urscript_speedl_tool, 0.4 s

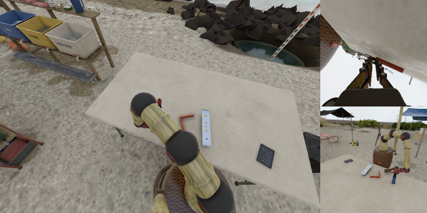R 107 920 350, 94 32 -12, -5 45 89, 9. Base. Camera 955, 0 85 53, 100 0 0

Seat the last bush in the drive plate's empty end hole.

speedl(in_tool([0.014, 0.005, 0.024, 0.09, -0.16, -0.05]), a=5)
rq_move(239)
set_base([0.000, 0.000, 0.000])
